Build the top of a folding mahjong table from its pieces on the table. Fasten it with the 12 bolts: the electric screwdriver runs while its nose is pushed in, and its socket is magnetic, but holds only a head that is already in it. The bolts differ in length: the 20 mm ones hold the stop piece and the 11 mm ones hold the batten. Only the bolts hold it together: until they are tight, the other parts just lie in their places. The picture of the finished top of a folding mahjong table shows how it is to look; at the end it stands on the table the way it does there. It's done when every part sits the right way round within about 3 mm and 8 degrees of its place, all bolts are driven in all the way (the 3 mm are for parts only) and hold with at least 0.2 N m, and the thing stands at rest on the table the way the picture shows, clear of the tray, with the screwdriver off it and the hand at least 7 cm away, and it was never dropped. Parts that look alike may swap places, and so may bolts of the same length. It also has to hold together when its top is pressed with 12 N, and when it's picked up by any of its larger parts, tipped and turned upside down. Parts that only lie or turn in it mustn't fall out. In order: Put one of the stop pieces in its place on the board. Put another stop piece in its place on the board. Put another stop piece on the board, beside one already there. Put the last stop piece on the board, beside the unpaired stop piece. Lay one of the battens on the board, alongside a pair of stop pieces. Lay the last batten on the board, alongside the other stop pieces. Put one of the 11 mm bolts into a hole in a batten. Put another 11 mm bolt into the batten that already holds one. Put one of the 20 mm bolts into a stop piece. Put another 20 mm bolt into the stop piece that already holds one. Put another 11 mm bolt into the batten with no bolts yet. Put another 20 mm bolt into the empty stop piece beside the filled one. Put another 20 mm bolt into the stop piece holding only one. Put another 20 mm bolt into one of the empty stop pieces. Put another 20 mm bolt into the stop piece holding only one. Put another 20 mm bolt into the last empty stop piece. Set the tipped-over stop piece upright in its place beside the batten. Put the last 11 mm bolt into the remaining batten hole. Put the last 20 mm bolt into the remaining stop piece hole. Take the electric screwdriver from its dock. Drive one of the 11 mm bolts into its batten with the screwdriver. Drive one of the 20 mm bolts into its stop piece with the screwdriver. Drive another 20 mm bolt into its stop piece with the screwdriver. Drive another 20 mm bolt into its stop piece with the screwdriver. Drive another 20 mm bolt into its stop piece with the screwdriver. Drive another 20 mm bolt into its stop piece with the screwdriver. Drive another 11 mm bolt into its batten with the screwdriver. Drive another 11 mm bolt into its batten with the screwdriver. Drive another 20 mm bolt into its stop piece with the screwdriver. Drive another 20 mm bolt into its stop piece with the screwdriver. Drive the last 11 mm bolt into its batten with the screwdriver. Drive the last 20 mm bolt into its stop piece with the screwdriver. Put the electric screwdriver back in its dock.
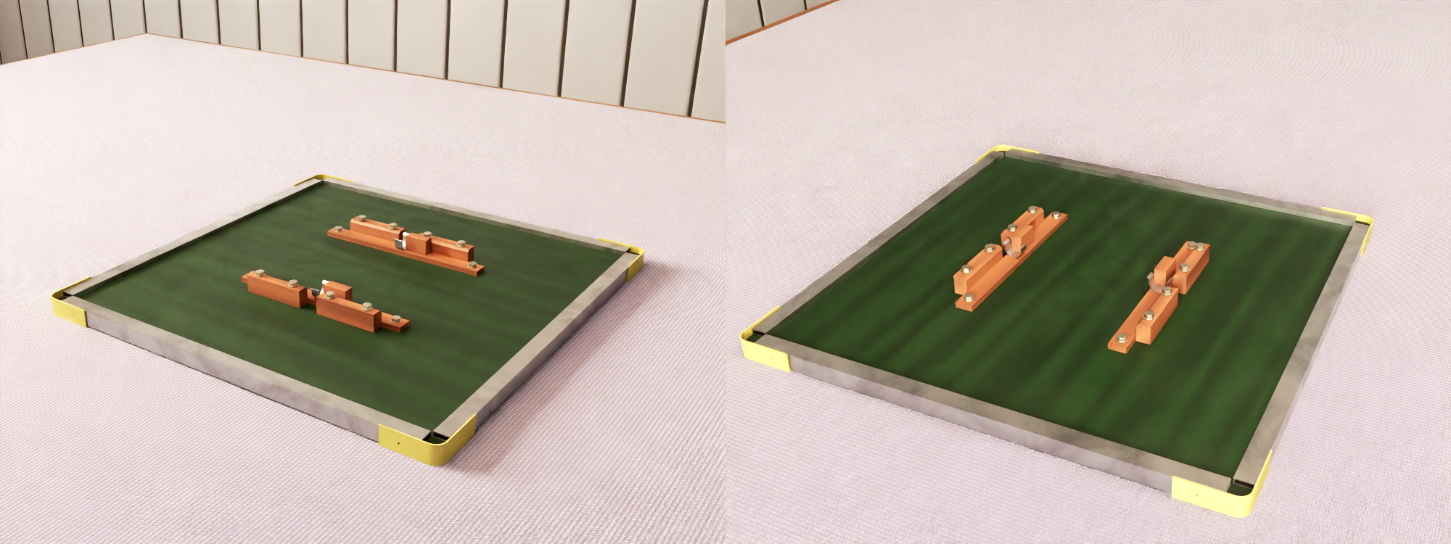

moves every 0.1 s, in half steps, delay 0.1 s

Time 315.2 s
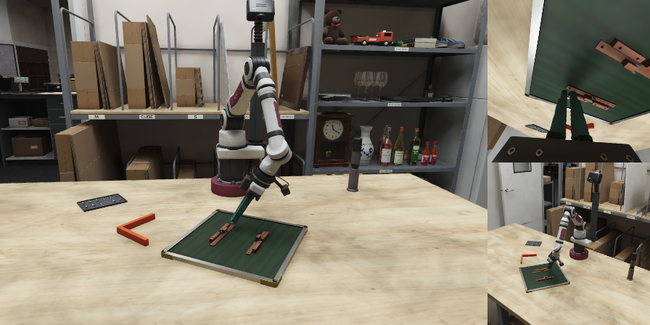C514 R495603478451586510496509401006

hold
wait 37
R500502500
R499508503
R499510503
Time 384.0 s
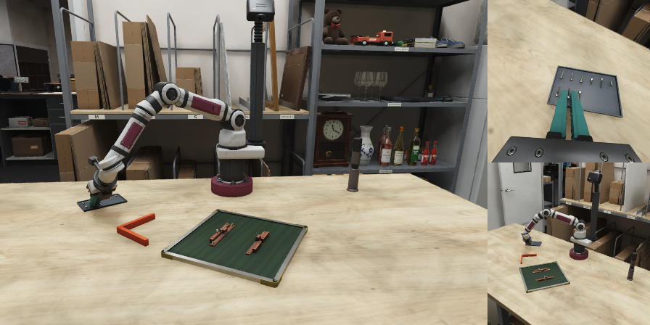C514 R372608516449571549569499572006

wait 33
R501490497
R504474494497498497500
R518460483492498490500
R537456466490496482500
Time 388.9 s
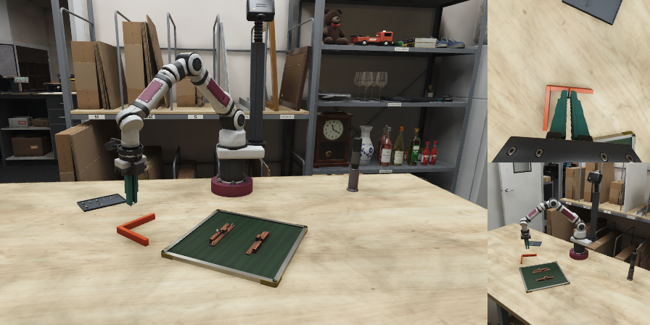C514 R421591479493599512556494583006

R598496452479492469500
R597498455479494469500
R597500457480494467500
R600502458480492467500
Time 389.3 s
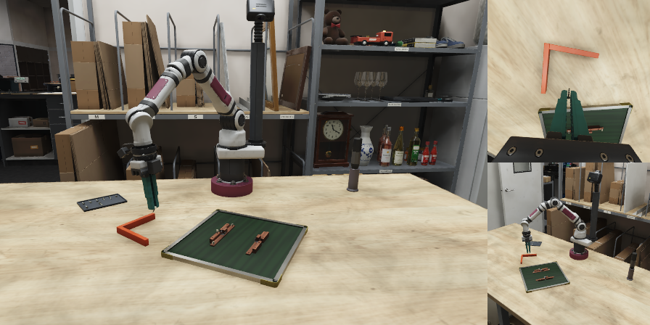C514 R440591470513599499550495586006

R601506462478492467500
R602508464478492467500
R599508467479494469500
R593510471479492469500
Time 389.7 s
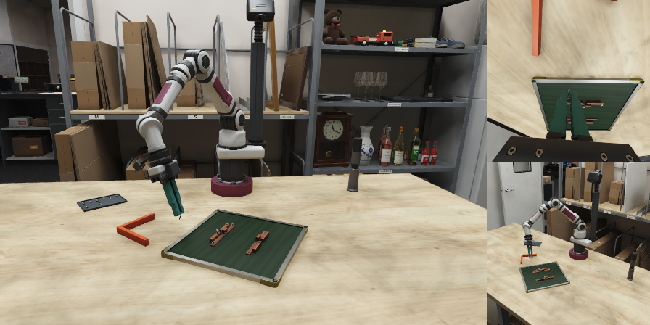C514 R460592462534593486544497590006

R584514474482494470500
R571518478483494474500
R556522483486496477500
R539524491487496481500
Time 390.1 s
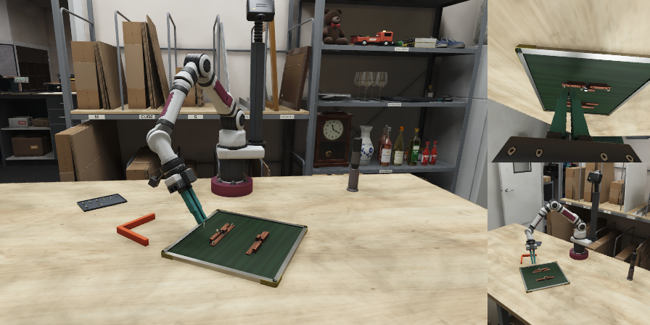C514 R476595457551583477540501592006

R521520495491498486500
R508510497
R502502499
hold
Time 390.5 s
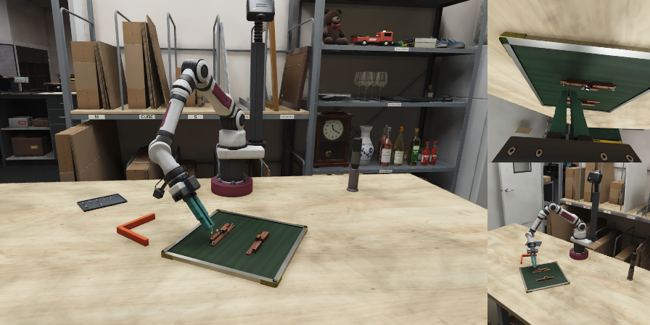C514 R480599456558577474539502592006

hold
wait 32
R500502500
R500506500
R500510500
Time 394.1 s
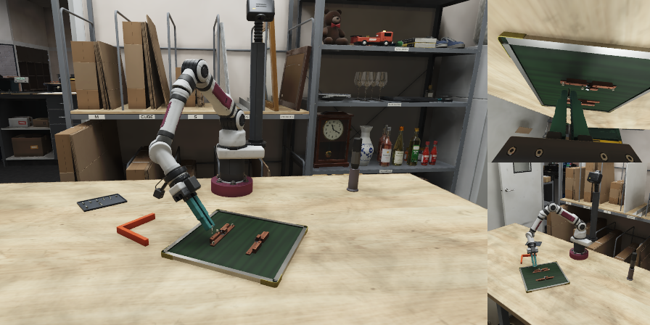C514 R480599456558578474539502592006

R500512500
R500510500
R500506500
R500504500
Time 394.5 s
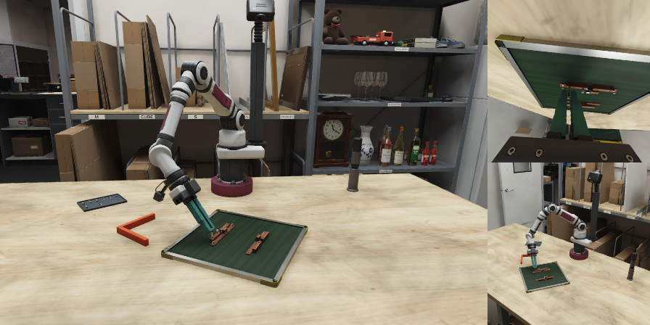C514 R480601456558578474539502592006

R500504500
R500504500
R500504500
R500504500
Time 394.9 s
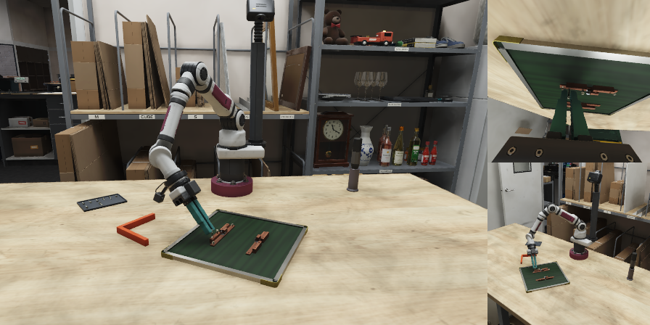C514 R480602456558578474539502592006

hold
hold
hold
hold
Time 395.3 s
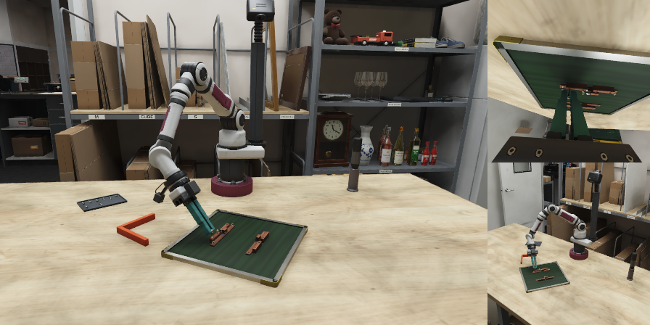C514 R480602456558577474539502592006

hold
hold
hold
hold
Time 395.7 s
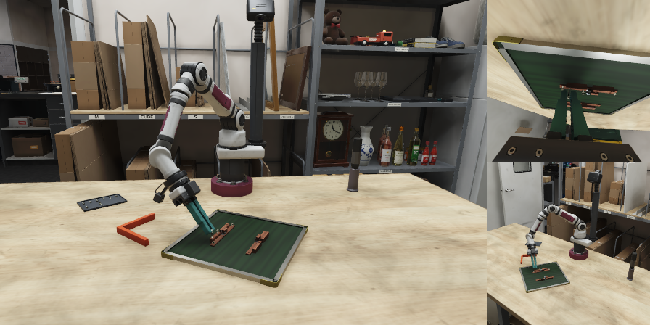C514 R480602456558577474539502592006

hold
hold
hold
hold
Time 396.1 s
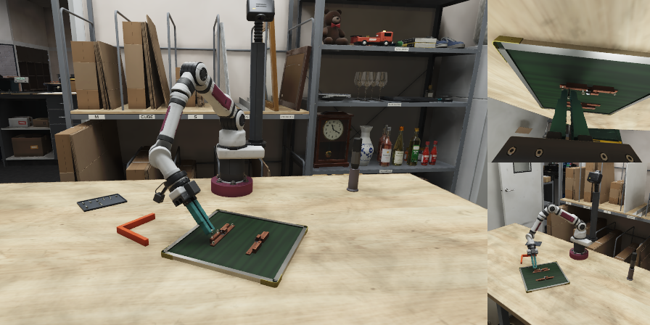C514 R480602456558577474539502592006

hold
hold
hold
hold
